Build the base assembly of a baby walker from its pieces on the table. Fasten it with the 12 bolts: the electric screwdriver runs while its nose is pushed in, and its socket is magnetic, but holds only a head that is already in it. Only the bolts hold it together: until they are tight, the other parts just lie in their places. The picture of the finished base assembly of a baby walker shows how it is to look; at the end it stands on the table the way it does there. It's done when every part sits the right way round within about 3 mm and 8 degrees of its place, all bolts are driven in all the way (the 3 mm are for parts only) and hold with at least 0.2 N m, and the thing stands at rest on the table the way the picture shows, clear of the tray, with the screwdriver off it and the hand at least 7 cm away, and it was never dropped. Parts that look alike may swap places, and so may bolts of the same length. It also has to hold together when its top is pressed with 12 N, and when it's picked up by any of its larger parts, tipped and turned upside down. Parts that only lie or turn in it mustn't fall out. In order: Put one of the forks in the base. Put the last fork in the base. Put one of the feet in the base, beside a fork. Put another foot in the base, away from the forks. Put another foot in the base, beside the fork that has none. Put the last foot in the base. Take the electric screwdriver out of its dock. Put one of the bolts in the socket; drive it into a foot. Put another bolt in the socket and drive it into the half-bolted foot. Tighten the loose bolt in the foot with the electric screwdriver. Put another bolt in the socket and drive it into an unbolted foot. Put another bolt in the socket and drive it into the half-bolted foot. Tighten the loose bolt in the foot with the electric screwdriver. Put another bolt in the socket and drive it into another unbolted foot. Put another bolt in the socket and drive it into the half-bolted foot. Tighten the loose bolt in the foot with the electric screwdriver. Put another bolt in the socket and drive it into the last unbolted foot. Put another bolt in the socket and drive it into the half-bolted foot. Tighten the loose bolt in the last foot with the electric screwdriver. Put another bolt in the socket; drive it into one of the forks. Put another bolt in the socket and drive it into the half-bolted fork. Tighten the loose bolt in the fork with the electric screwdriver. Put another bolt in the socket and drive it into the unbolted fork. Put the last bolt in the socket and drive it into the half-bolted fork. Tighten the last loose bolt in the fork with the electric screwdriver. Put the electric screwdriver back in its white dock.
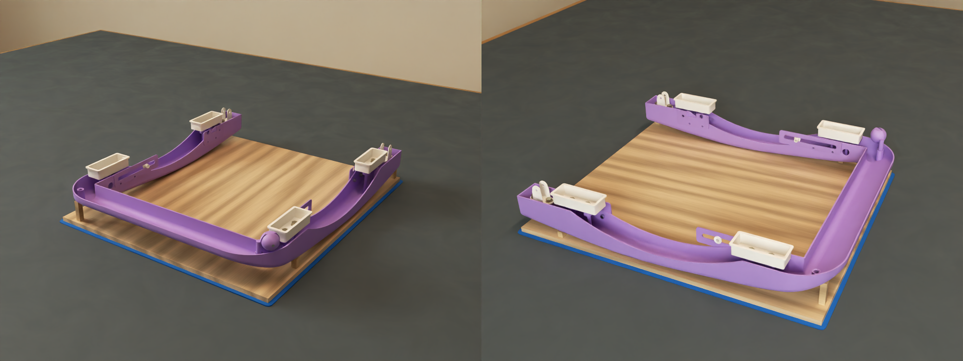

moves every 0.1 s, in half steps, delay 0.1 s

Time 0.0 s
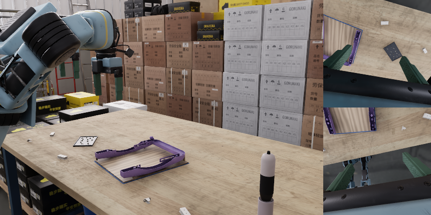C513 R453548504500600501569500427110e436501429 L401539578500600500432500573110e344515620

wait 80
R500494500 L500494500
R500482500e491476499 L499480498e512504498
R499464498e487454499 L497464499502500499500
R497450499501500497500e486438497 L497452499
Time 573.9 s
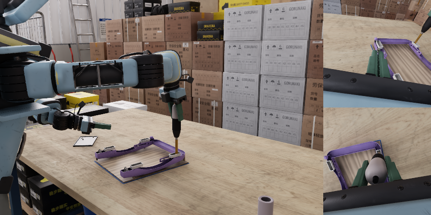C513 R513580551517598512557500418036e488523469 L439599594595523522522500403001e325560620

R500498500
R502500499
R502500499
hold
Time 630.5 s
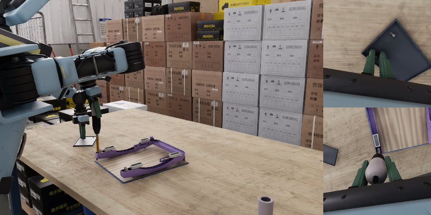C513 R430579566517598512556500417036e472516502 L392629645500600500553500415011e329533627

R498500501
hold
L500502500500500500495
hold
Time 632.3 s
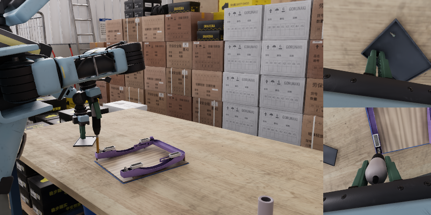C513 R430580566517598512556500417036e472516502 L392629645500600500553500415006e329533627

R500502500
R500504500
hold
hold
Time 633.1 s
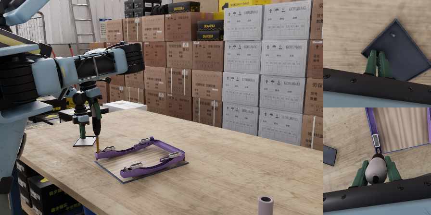C513 R430581566517598512556500417036e472516503 L392629645500600500553500415006e329533627

R502498499
hold
R501500502
hold
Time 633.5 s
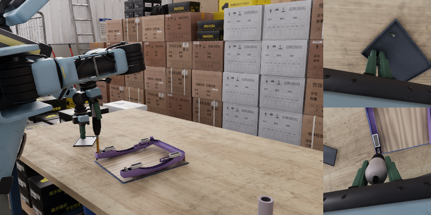C513 R430581566517598512556500417036e472517502 L392629645500600500553500415006e329533627

hold
hold
R500500500
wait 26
L500502500500492500500
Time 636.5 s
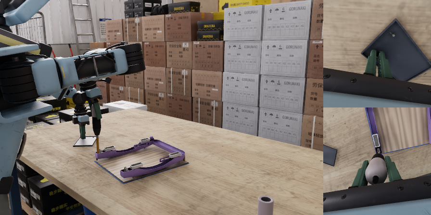C513 R430581566517598512556500417036e472517502 L392629645500600500553500415006e329533627

R500502500 L500502500500480500500
R500504500 L503502501500472500500e508496499
R500506500 L505502502500466500500
R500508500 L507502502500462500500
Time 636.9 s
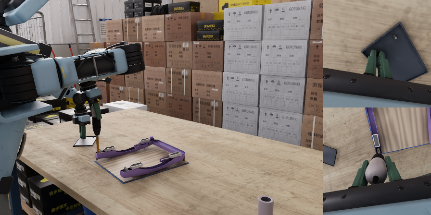C513 R430581566517598512556500417036e472517502 L393629645500600500569500427006e330532626

R500510500 L506502500498462501500
L506502500498464501500
L507502502500464500500
R500506500 L507502502500464500500e508496499
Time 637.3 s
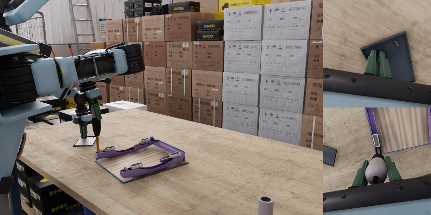C513 R430581566517598512556500417036e472517503 L394629645500600499586500449006e332533626

L507502502500466500500
L506502500500472500500
L504502500500480500500
R500502500 L503502501
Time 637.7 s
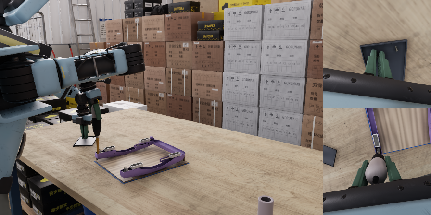C513 R430581566517598512556500417036e472517503 L395629645500600499594500467006e333532626

R499496498 L503502501500498500505
hold
R500500500
hold
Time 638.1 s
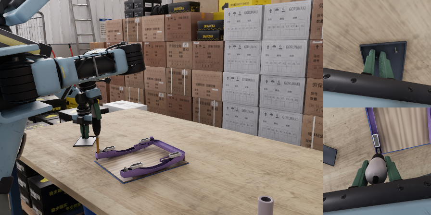C513 R430581566517598512556500417036e472517502 L395629645500600499595500469011e333532626

R500500500
hold
L500500500
L500492500
L500484500
L500478500
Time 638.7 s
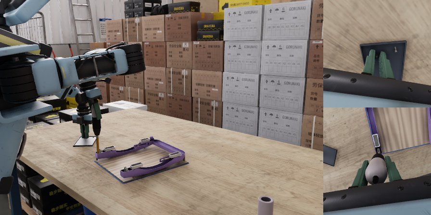C513 R430581566517598512556500417036e472517502 L395627645500600499595500469011e333532626

L500480500
L500488500
hold
hold
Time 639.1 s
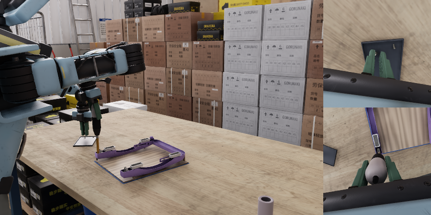C513 R430581566517598512556500417036e472517502 L395625645500600499595500469011e332530626

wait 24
L500500500500500500503
R500502500 L499498496496502501500
R500504500 L496498491490504502495
R500508500 L495498487486506503500
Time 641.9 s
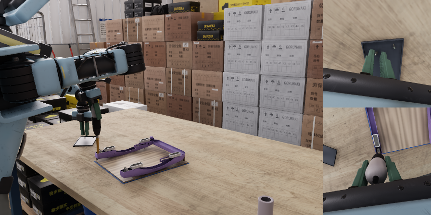C513 R430581566517598512556500417036e472517502 L395624645499600497595500468013e332531626

R501510502 L492500486485508506500
R501510502 L495500487486506508500
L498500488489504504500
L498498494493504503500
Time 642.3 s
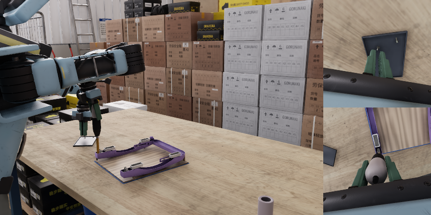C513 R430582566517598511556500417036e472517503 L394624642495599487593500464008e333532626

L497500499
hold
R500506500
hold
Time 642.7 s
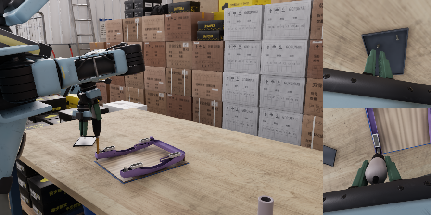C513 R430582566517598511556500417036e472517503 L394624641494599485593500462008e333533626

hold
R500508500
hold
hold
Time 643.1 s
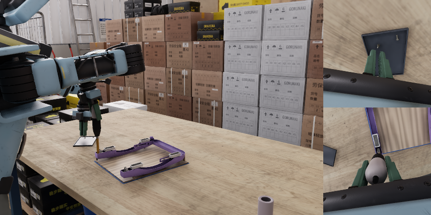C513 R430582566517598512556500417036e472517503 L394624641494599485593500462008e333533626

hold
hold
hold
hold
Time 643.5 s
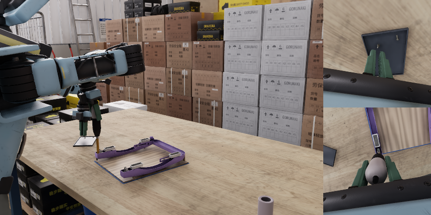C513 R430582566517598512556500417036e472517503 L394624641494599485593500462008e333533626

hold
hold
R501508502
hold
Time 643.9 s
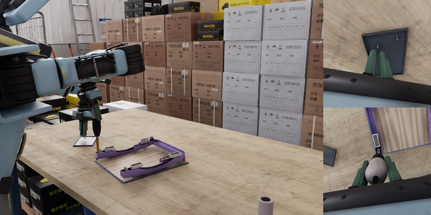C513 R430582566517598512556500417036e472518503 L394624641494599485593500462008e333533626

hold
hold
R502506499
hold
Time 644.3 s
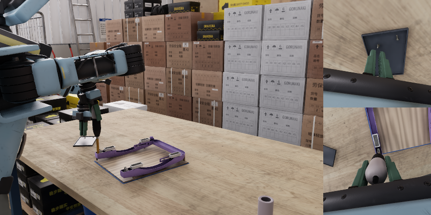C513 R430582566517598511557500418036e472518503 L394624641494599485593500462008e333533626

hold
hold
R500508500
hold
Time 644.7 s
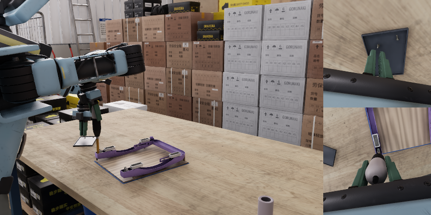C513 R430582566517598512556500417036e472518503 L394624641494599485593500462008e333533626

hold
R500502500
R500496500
R500496500
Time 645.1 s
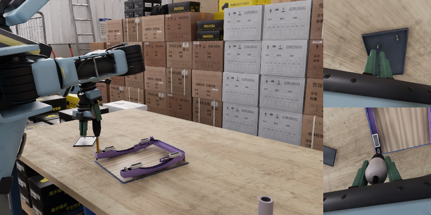C513 R430581566517598512556500417036e472517503 L394624641494599485593500462008e333533626

R500498500
hold
hold
hold
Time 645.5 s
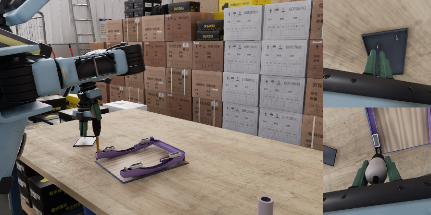C513 R430581566517598512556500417036e472517503 L394624641494599485593500462008e333533626

hold
hold
hold
hold
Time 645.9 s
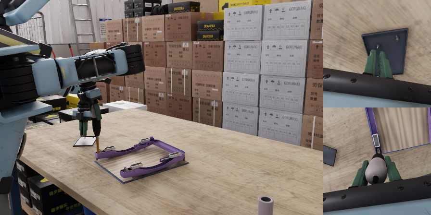C513 R430581566517598512556500417036e472517503 L394624641494599485593500462008e333533626

hold
hold
hold
hold
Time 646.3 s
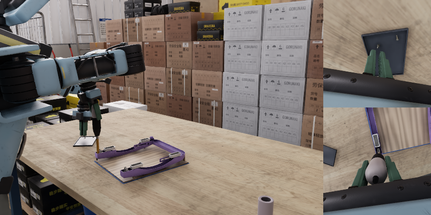C513 R430581566517598512556500417036e472517503 L394624641494599485593500463008e333533626

hold
hold
hold
hold
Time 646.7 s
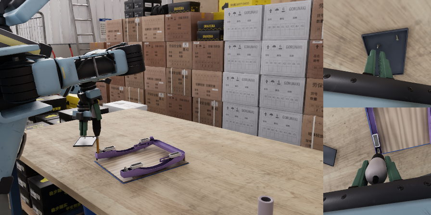C513 R430581566517598512556500417036e472517503 L394624641494599485593500462008e333533626

hold
hold
hold
hold
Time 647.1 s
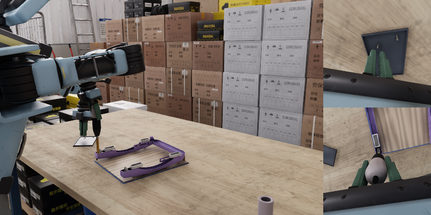C513 R430581566517598512556500417036e472517503 L394624641494599485593500462008e333533626

hold
hold
hold
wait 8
R500490500 L500508500
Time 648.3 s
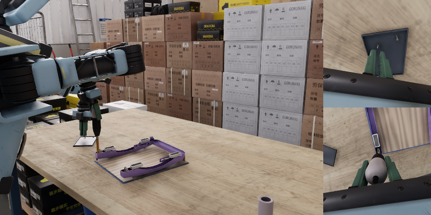C513 R430581566517598512556500417036e472517503 L394624641494599485593500462008e333533626

R500476500e499482496 L500518500e507504497
R503468503 L499522498
R512474508 L499518498
R517488511 L498514501
